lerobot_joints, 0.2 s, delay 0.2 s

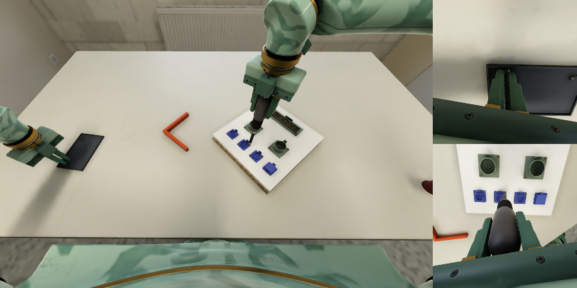R joints 120 33 -103 109 -106 98 -101, 465 -118 211, 0 0 -100, -57 -82 0, 34. L joints 90 83 -105 91 -113 75 58, 415 537 15, 0 0 -100, 94 -34 0, 4. Torso joints 253. Base. Head 0 58. Camera 171 0 513, 53 0 -85, 0 -100 0
{"right_j1.pos": 119.8, "right_j2.pos": 32.5, "right_j3.pos": -103.5, "right_j4.pos": 109.0, "right_j5.pos": -106.1, "right_j6.pos": 98.2, "right_j7.pos": -101.3, "right_grip.pos": 31, "left_j1.pos": 90.3, "left_j2.pos": 82.7, "left_j3.pos": -105.1, "left_j4.pos": 91.0, "left_j5.pos": -113.4, "left_j6.pos": 75.4, "left_j7.pos": 57.9, "left_grip.pos": 4, "t1.pos": 253.3, "forward.pos": 0.0, "left.pos": 0.0, "turn_left.pos": 0.0, "pan.pos": 0.0, "tilt.pos": 58.0}

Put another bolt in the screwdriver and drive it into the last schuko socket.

{"right_j1.pos": 119.9, "right_j2.pos": 32.5, "right_j3.pos": -103.4, "right_j4.pos": 109.0, "right_j5.pos": -106.0, "right_j6.pos": 98.2, "right_j7.pos": -101.2, "right_grip.pos": 0, "left_j1.pos": 90.2, "left_j2.pos": 82.8, "left_j3.pos": -105.1, "left_j4.pos": 91.1, "left_j5.pos": -113.4, "left_j6.pos": 75.3, "left_j7.pos": 58.0, "left_grip.pos": 7, "t1.pos": 253.4, "forward.pos": 0.1, "left.pos": 0.1, "turn_left.pos": 0.0, "pan.pos": 0.0, "tilt.pos": 58.0}
